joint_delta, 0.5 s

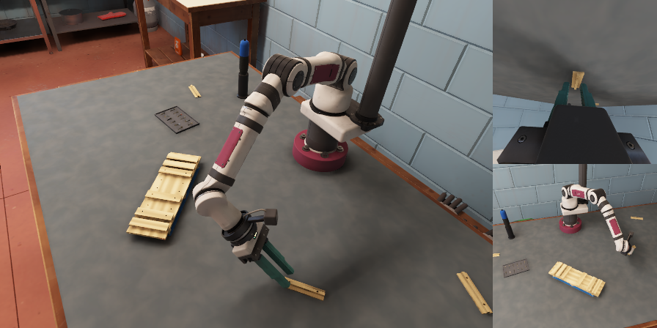R joints -20 66 68 22 83 22, 370 310 36, -44 55 -71, -78 -62 0, 22. Camera 667 580 685, -42 -63 -66, -85 53 4

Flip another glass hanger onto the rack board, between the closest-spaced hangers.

R501505505507489495500
